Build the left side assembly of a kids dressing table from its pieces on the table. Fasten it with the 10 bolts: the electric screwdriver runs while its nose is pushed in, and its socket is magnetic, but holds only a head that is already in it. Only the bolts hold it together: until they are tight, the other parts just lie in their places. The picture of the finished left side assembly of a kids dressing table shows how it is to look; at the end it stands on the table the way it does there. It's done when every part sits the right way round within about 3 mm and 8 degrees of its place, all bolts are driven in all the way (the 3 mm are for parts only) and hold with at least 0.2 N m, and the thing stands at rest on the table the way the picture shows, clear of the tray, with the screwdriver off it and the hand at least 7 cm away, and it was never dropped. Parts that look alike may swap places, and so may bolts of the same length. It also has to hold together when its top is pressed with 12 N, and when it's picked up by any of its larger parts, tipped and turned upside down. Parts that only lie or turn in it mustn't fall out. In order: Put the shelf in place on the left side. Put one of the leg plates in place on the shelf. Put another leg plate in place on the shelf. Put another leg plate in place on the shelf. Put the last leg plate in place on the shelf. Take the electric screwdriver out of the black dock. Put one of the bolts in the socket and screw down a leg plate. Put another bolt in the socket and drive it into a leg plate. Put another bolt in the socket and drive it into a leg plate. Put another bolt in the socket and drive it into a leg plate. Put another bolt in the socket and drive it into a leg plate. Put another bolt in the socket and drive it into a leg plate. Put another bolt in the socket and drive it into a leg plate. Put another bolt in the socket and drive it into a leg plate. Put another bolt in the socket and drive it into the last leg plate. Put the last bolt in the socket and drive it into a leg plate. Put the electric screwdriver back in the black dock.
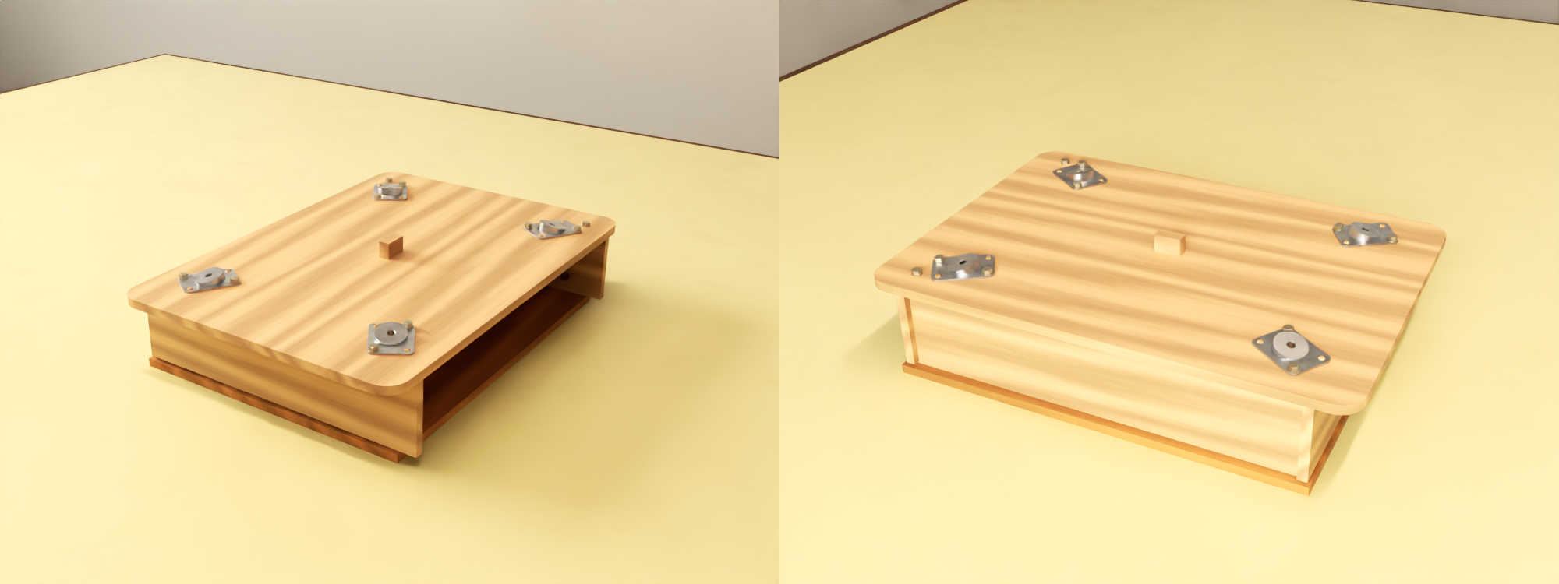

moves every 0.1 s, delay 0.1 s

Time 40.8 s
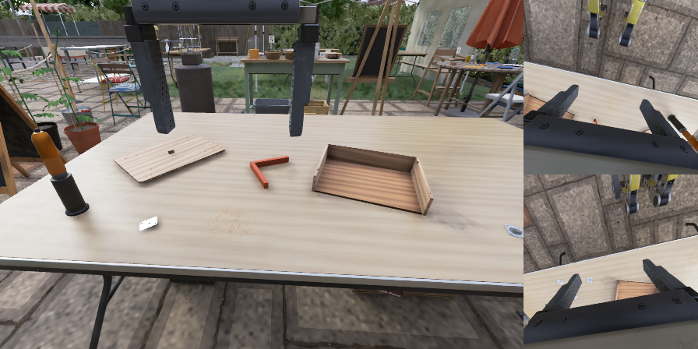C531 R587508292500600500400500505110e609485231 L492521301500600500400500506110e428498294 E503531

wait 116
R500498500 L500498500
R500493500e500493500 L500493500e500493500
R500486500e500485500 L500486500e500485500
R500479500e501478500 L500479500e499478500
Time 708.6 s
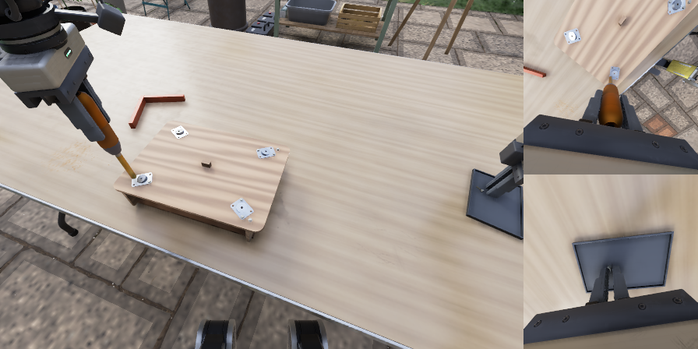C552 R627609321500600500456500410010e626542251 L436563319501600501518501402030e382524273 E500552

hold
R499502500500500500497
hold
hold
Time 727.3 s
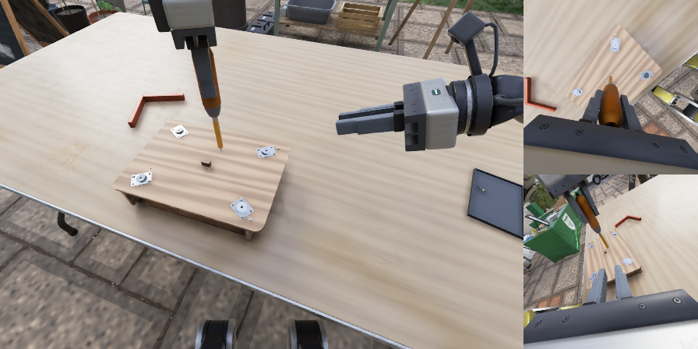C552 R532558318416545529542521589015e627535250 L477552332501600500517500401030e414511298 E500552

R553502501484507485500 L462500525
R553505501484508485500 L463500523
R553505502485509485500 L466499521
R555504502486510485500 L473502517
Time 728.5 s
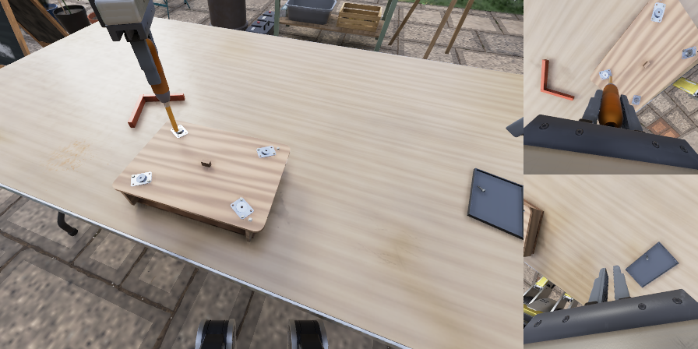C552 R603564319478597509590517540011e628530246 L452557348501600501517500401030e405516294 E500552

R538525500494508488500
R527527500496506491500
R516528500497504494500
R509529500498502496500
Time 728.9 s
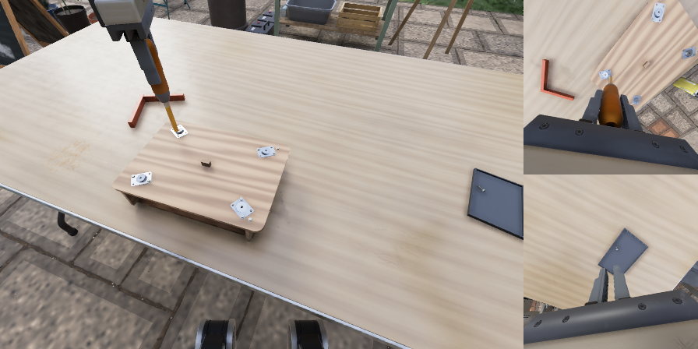C552 R620574319496600502596503526011e628531247 L452557348501600501517500401030e405516294 E500552

R504528500
R501529500
R500529500
R500528500e500500500
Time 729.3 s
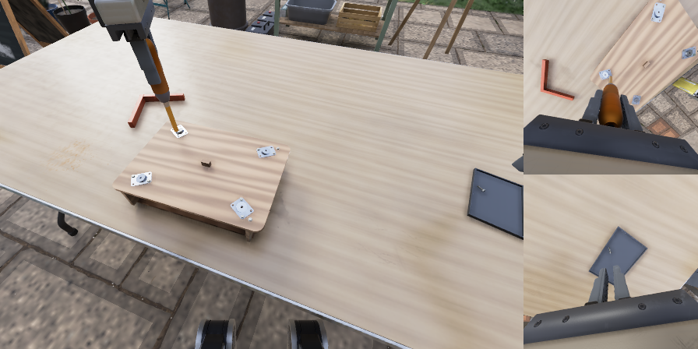C552 R622586319500600500597500524011e628533247 L452557348501600501517500401030e405516294 E500552

R500528500
R500525500
R500521500
R500513500
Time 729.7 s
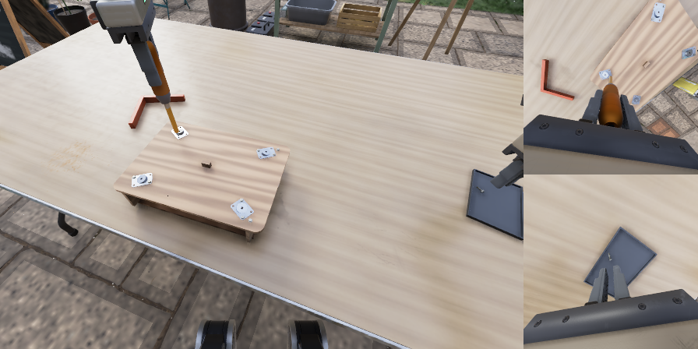C552 R622599319500600500597500524011e628535248 L452558348501600501517500401030e405516294 E500552

R500506500
hold
hold
hold
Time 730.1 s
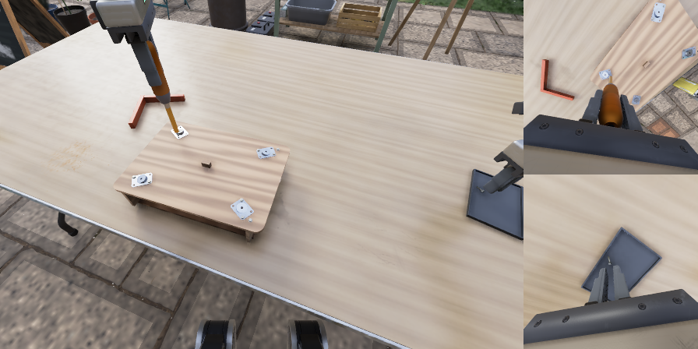C552 R622603319500600500597500524011e628536248 L452558348501600501517500401030e405516294 E500552

hold
hold
hold
hold
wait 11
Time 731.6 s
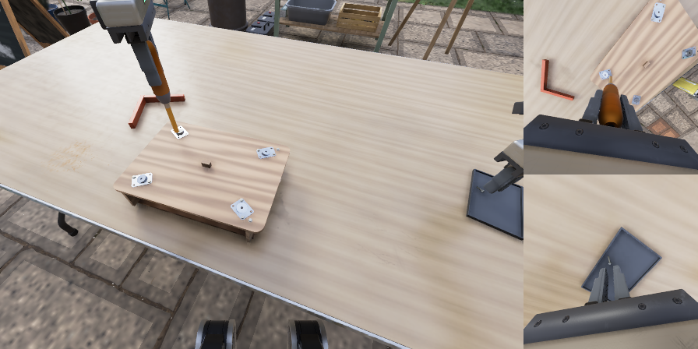C552 R622603319500600500597500524011e628536248 L452558348501600501517500401030e405516294 E500552

hold
hold
hold
hold
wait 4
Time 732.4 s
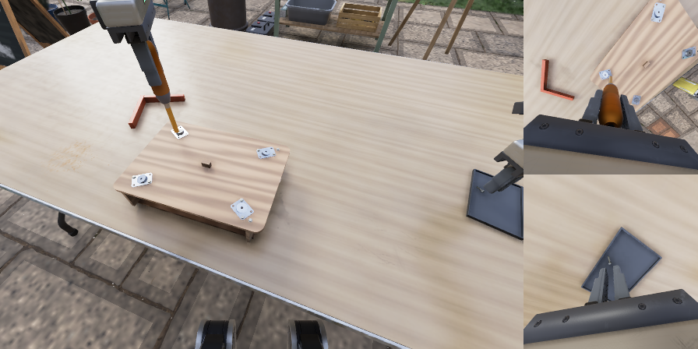C552 R622603319500600500597500524011e628536248 L452558348501600501517500401030e405516294 E500552

hold
hold
hold
hold
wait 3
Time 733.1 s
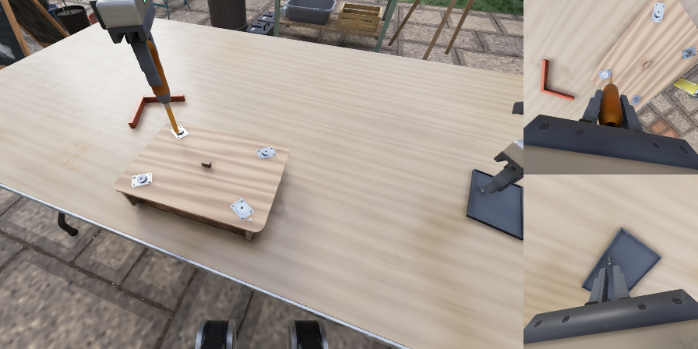C552 R622603319500600500597500524011e628536248 L452558348501600501517500401030e405516294 E500552

hold
hold
L500501500
L500502500
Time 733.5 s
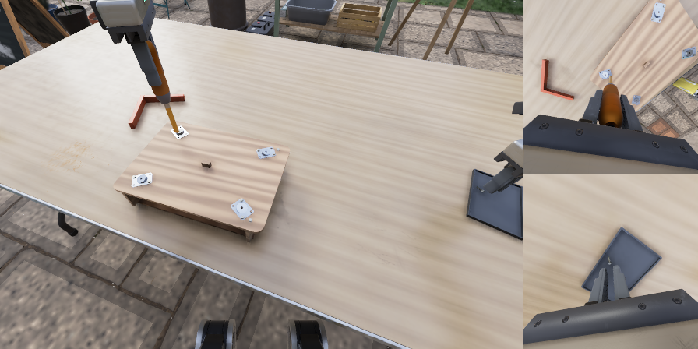C552 R622603319500600500597500524011e628536248 L452558348501600501517500401030e405516294 E500552

L500503500
L500502500
L500501501
L500501502
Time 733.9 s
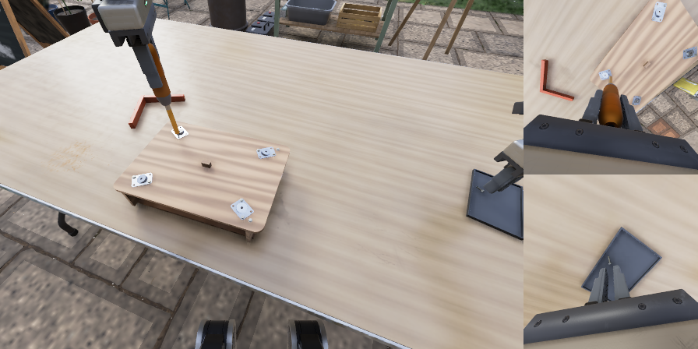C552 R622603319500600500597500524011e628536248 L452559348501600501517500401030e405517295 E500552

L499501501
L498501499
L499501498
L500501497
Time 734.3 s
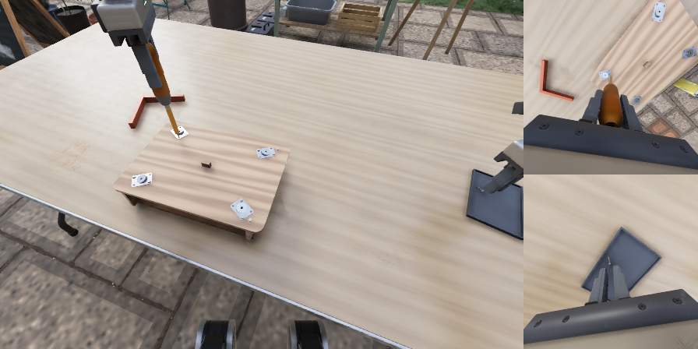C552 R622603319500600500597500524011e628536248 L452559348502600501517500401030e405517294 E500552

L502501498
L503501501
L501499503
L498499502
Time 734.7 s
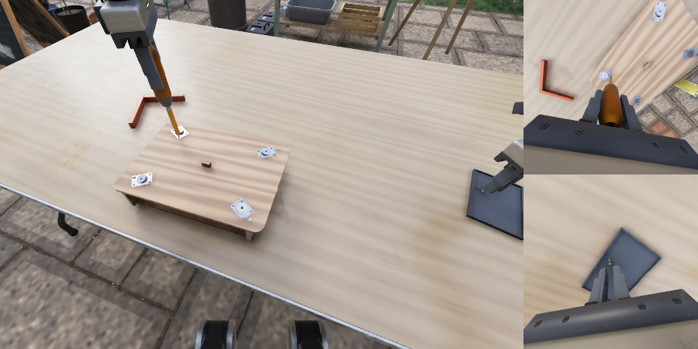C552 R622603319500600500597500524011e628536248 L452559348501600500517500401030e405517294 E500552

L497499500
L498499498
L500499497
L503499498
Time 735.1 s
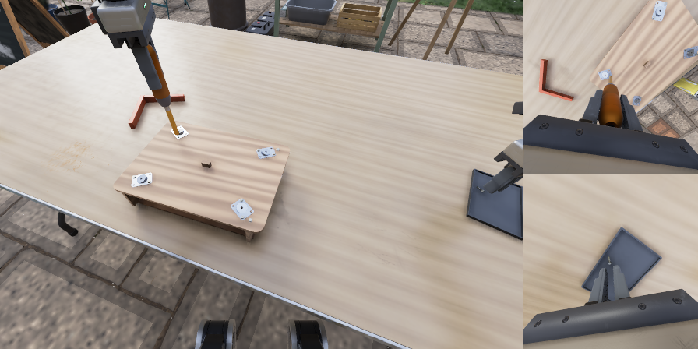C552 R622603319500600500597500524011e628536248 L452560348502600501517500401030e405517294 E500552

L503499501
L502499503
L499499502
L498499500
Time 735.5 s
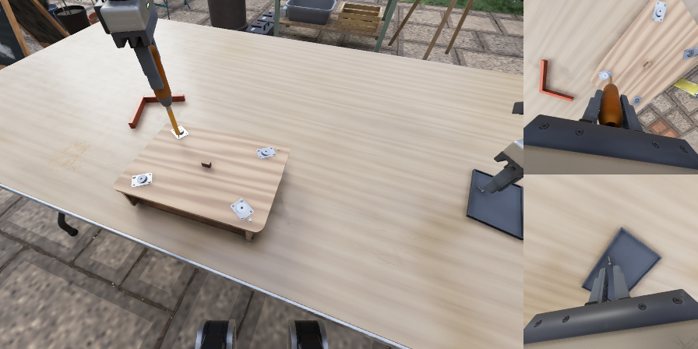C552 R622603319500600500597500524011e628536248 L452559349501600500517500401030e406517295 E500552

hold
L500500500
L500501500
hold
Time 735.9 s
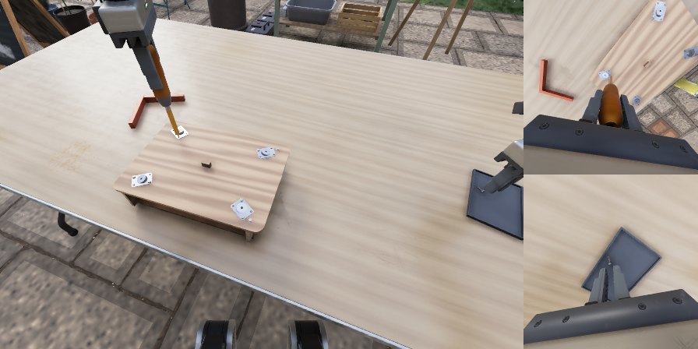C552 R622603319500600500597500524011e628536248 L452560348501600500517500401030e405517294 E500552

hold
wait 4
L500501500
L500504500
L500506500
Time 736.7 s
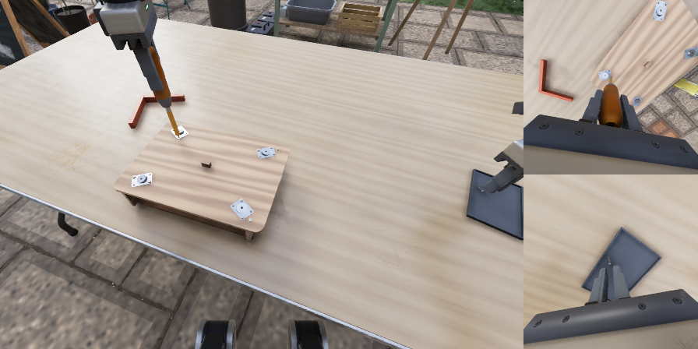C552 R622603319500600500597500524011e628536248 L452560348501600500517500401030e405517294 E500552

L500506500
L500507500
hold
hold
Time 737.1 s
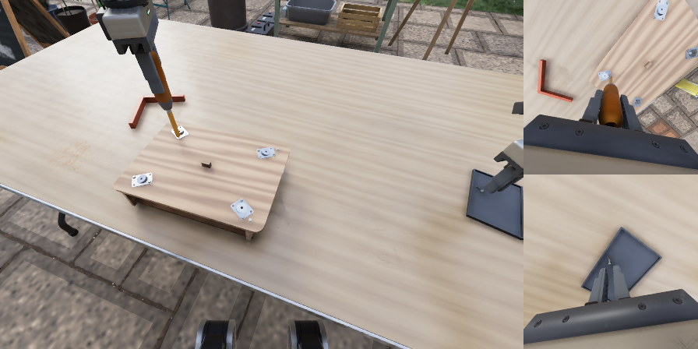C552 R622603320500600500597500524011e628536248 L452562348501600501517500401030e405518295 E500552

hold
hold
L500506500
L500507500
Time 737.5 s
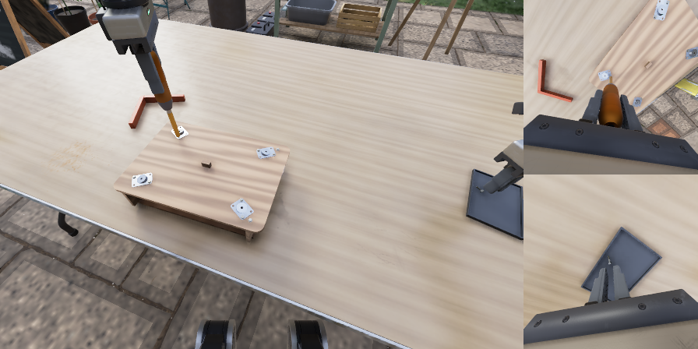C552 R622603320500600500597500524011e628536248 L452562348501600501517500401030e405518295 E500552

L500507501
L500507501
L500508500
hold
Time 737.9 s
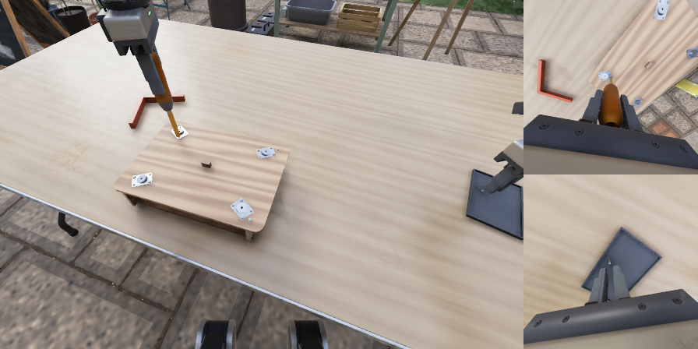C552 R622603320500600500597500524011e628536248 L452562349501600501517500401030e405518295 E500552

hold
L500508501
hold
hold
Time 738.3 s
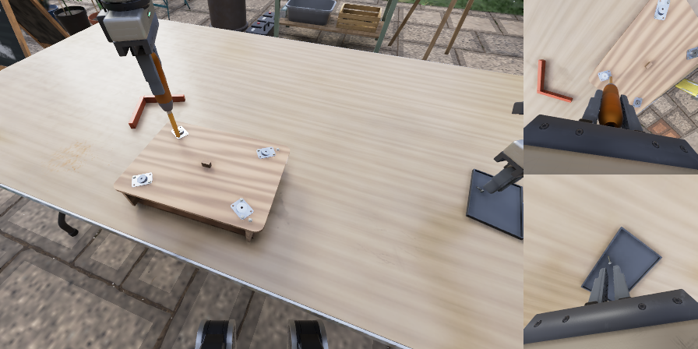C552 R622603320500600500597500524011e627536249 L452562349501600501517500401030e405519295 E500552

L500509500
hold
hold
hold
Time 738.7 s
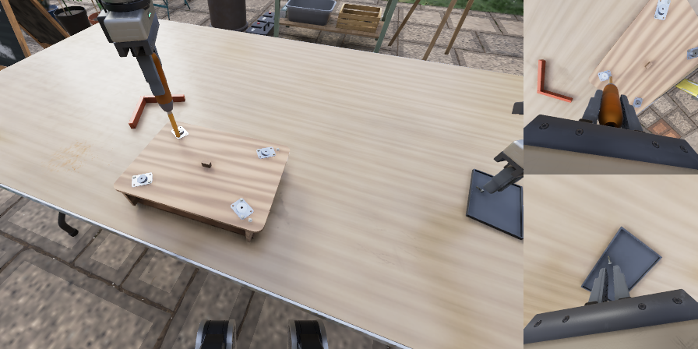C552 R622603320500600500597500524011e628536249 L452562349501600501517501401030e405519295 E500552

L500508501
hold
L500509501
hold
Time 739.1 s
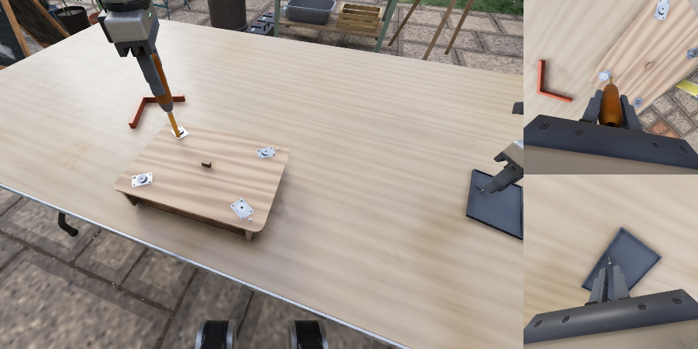C552 R622603320500600500597500524011e628536249 L452563349501600501517500401030e405519295 E500552

hold
hold
hold
hold
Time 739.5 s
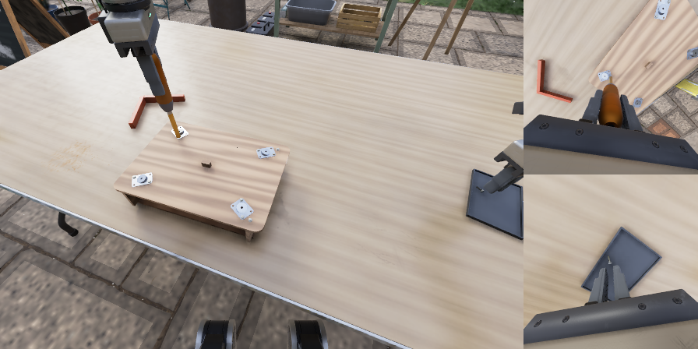C552 R622603320500600500597500524011e628536249 L452563349501600501517500401030e405519295 E500552

L500509500
hold
hold
hold
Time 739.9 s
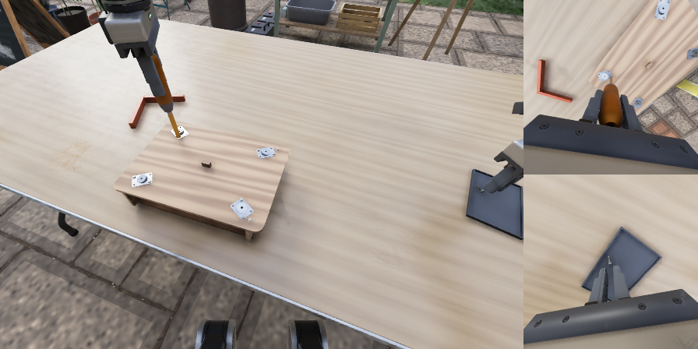C552 R622603320500600500597500524011e628536249 L452563349501600501517501401030e405519295 E500552

hold
L500509501
hold
hold
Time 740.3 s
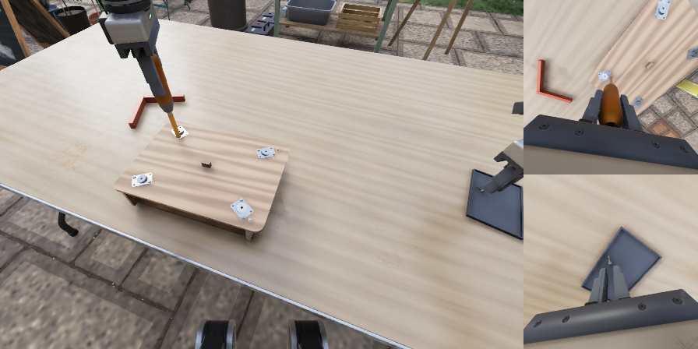C552 R622603320500600500597500524011e628536249 L452563349501600501517500401030e405519295 E500552

hold
hold
L500509500
hold
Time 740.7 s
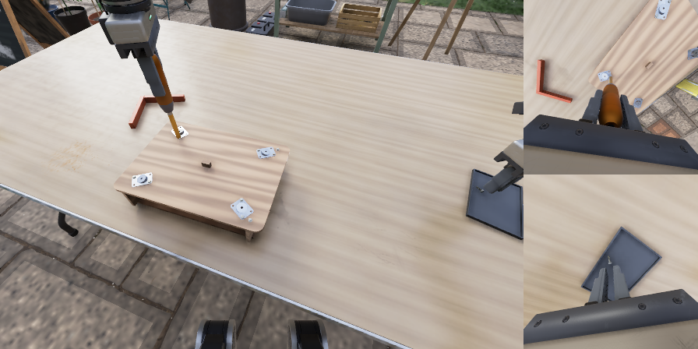C552 R622603320500600500597500524011e628536249 L452563349501600501517500401030e405519295 E500552

hold
hold
hold
hold
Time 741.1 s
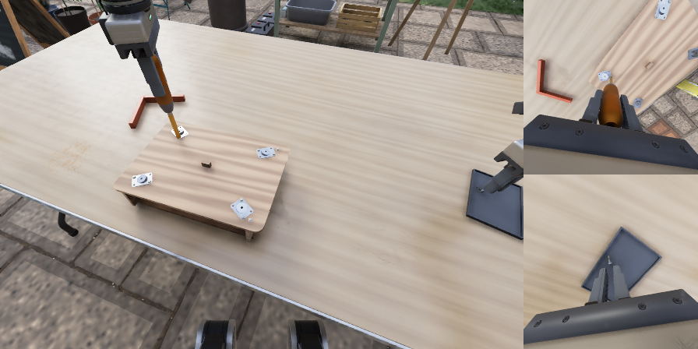C552 R622603320500600500597500524011e628536249 L452563349501600501517501401030e404519295 E500552

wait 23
R499505502
R499510503
R499511503
R500510503
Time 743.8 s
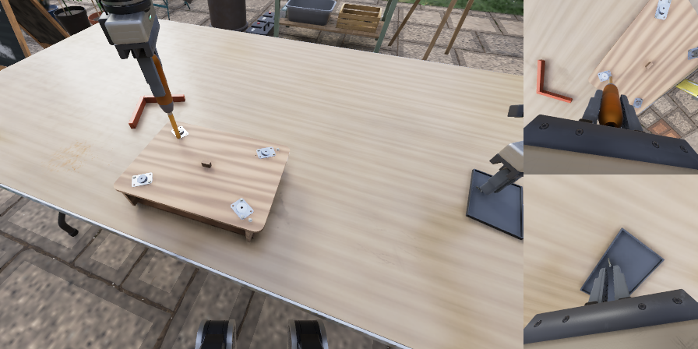C552 R622605320500600500597500524011e627537249 L452563349501600501517501401030e404519295 E500552

R500509502
R500508500
R500505500
hold
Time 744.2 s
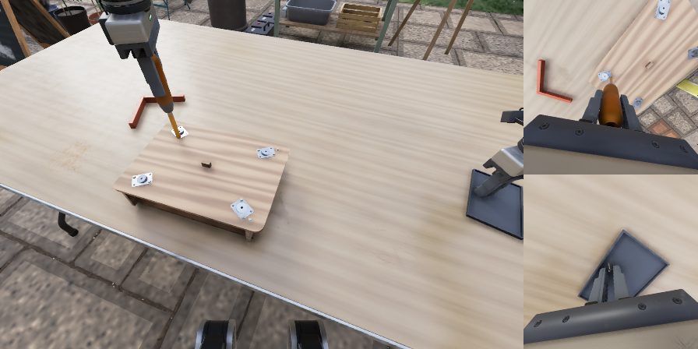C552 R622609321500600500597500524011e627538250 L452563349501600501517501401030e404519295 E500552

R500501501500500500495
hold
R500501500500500500497
hold
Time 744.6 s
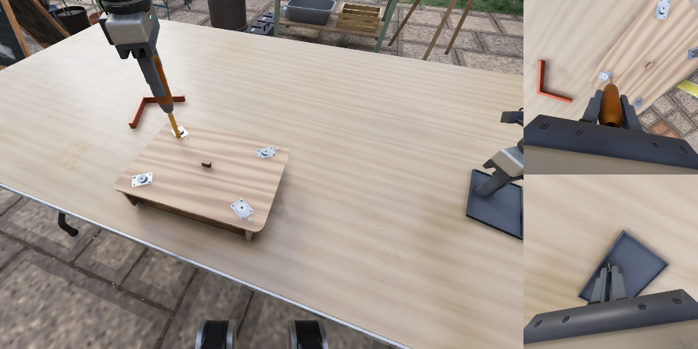C552 R622609321500600501597500524006e627538250 L452563349501600501517501401030e405519295 E500552

R500501500500500500497
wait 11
R502500499
R505497497
R507497496
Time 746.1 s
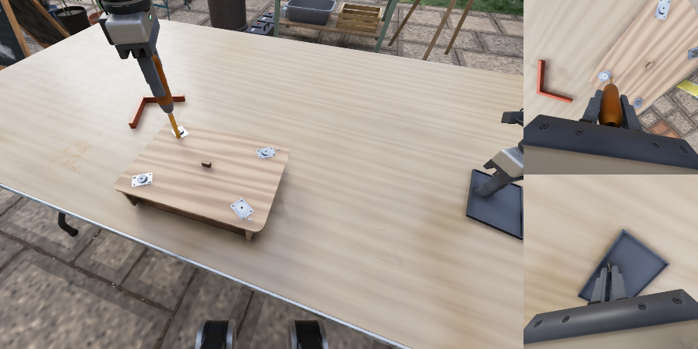C552 R622609320500600501597500524006e627538250 L452563349501600501517501401030e405519295 E500552

R506501497
R503503498
R501502499
R500501500500500500504
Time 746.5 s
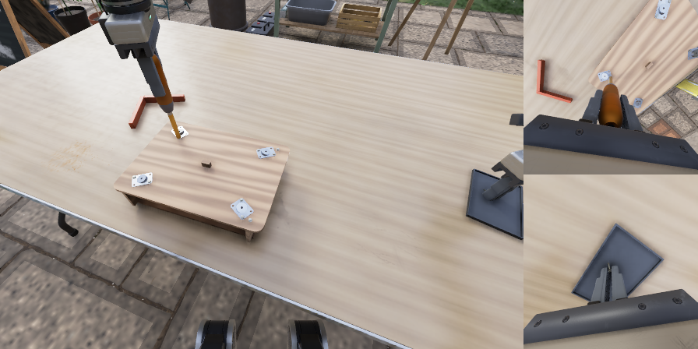C552 R625609318500600501597500524006e627537248 L452563349501600501517501401030e404519295 E500552

hold
hold
R500500501
R500496501500502500500
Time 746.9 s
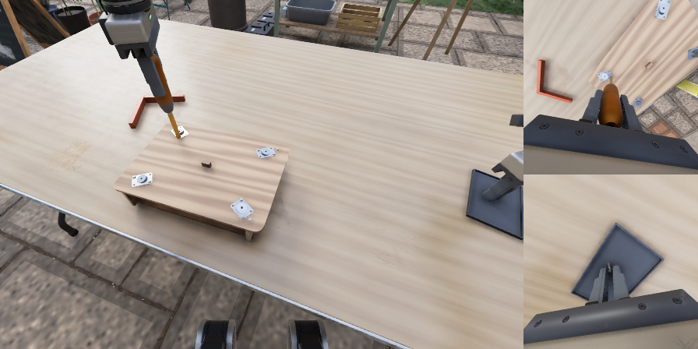C552 R625609318499600501597500524010e628537248 L452563349501600501517501401030e404519295 E500552

R500489502500506500500
R499487502499514500500
R499493502499524500500
R499498502500531500500
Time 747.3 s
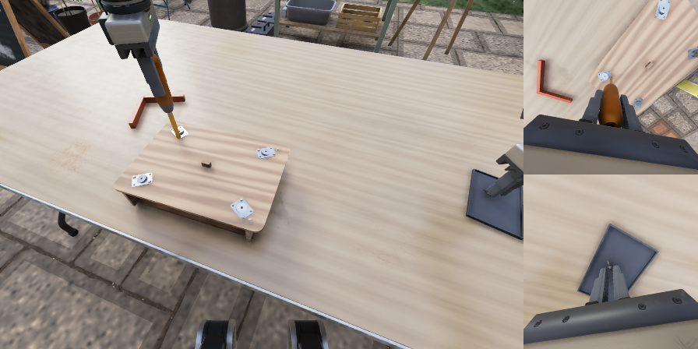C552 R625605319499600500600501503010e628536248 L452563349501600501517501401030e405519295 E500552

R500500502500533500500
R500500502500532500500
R499500502499532500500
R499500503499533500500
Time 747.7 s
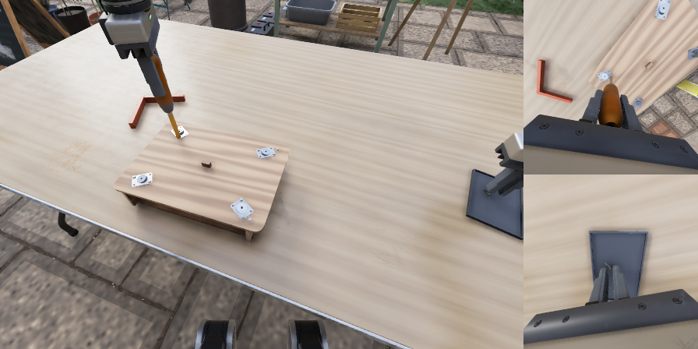C552 R624604319499600500589501455010e627536248 L452563349501600501517501401030e404519295 E500552

R499499503500533499500
R499499502500532499500
R499500502500532500500
R499500503500533500500
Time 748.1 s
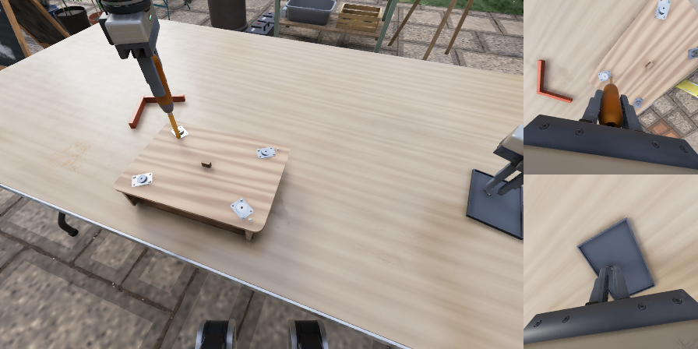C552 R624604320500600500562500421010e627537249 L452563349501600501517501401030e405519295 E500552

R499499503500533500500
R499499503500533500500
R499500503500533500500
R499500502500532500500e500497502
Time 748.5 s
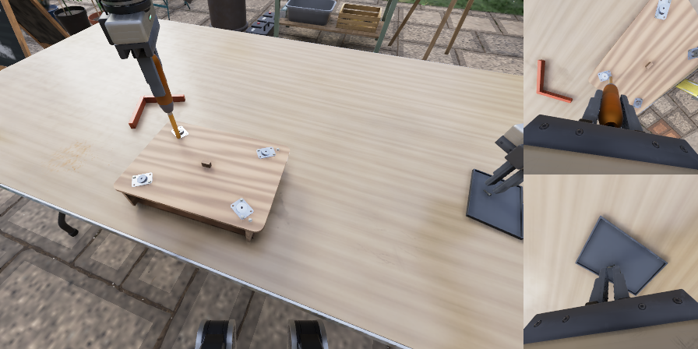C552 R624603321500600501516501401010e627537250 L452563349501600501517501401030e404519295 E500552

R500499502500532500500
R500499502500533500500
R499500502500533500500
R499500503500533500500 L500510501
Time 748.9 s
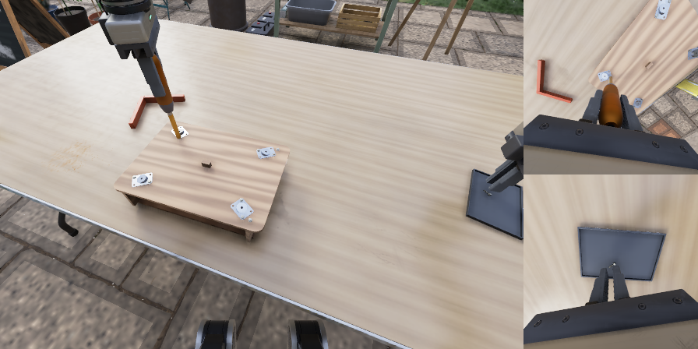C552 R623603321500600501461501408010e627537250 L452563349501600501517501401030e404519295 E500552

R499500503499532500500
R499500502499532500500 L500509501
R499500502500533500500
R499499502500530500500
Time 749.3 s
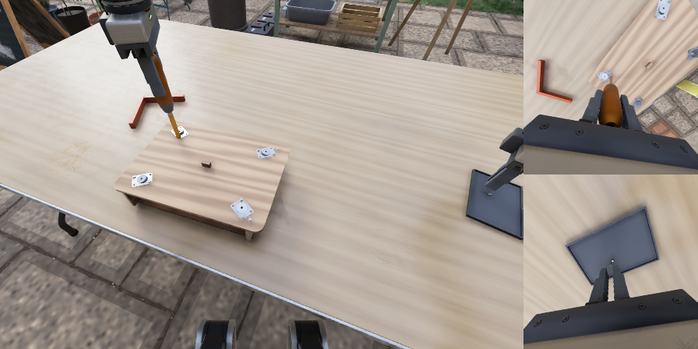C552 R623603322500600500426500433010e627537251 L452563349501600501517500401030e405519295 E500552

R499499503500523500500
R499500502500515500500
R500501501500507500500
hold
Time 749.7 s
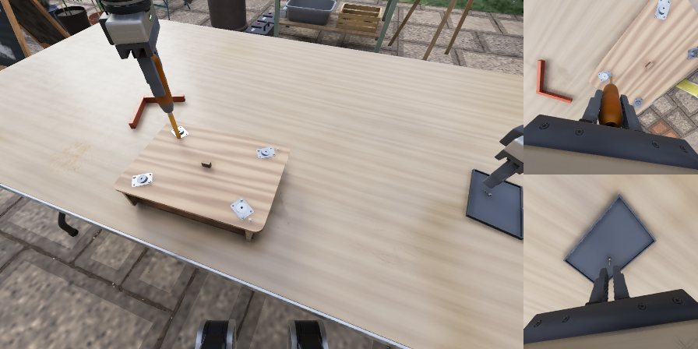C552 R623603323500600500409500459010e626538252 L452563349501600501517500401030e405519295 E500552

hold
hold
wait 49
R500503500500504500500
R501508499500511500500
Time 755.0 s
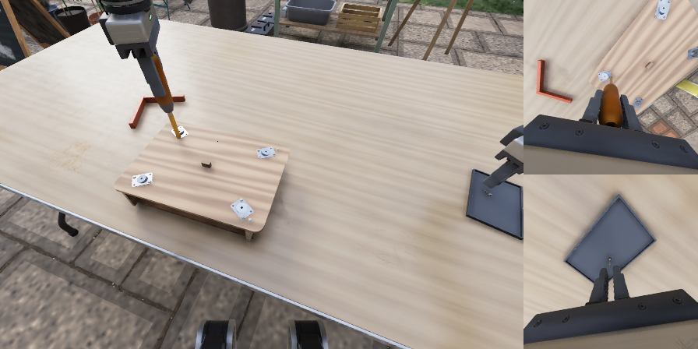C552 R623603323500600500408500460010e626538252 L452563349501600501517500401030e405519295 E500552

R501511498500513500500
R501511499500508500500
R501510500500503500500 L500509500
R500509501500501500500
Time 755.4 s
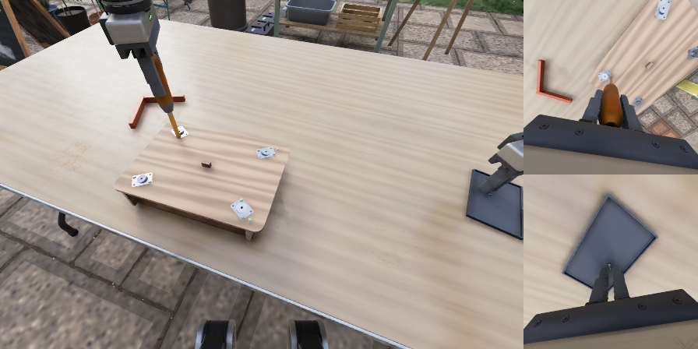C552 R623608322500600500404500474010e626539252 L452563349501600501517501401030e405519295 E500552

R500506500
R500503500
hold
R500502501500500500496
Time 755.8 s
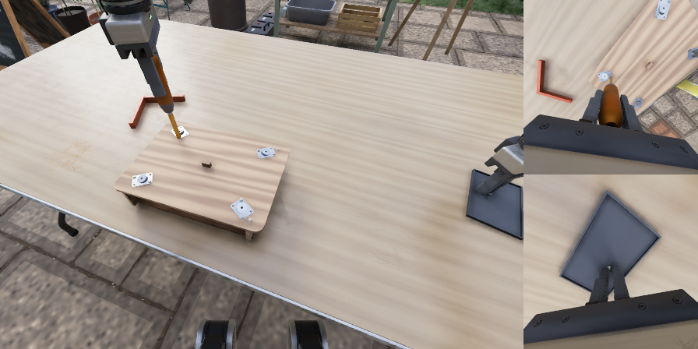C552 R623609322500600501403500474010e626539252 L452563349501600501517501401030e405519295 E500552

hold
R500502501500500500496
R500502500499500500497
hold
